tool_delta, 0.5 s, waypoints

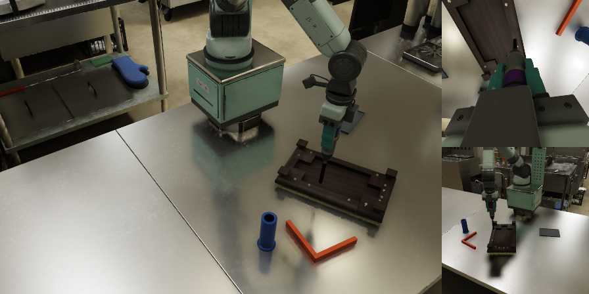R 277 664 805, 0 100 0, -56 0 -83, 33. Camera 882, 0 65 76, 100 0 0

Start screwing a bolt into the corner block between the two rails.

R593493493501500500490
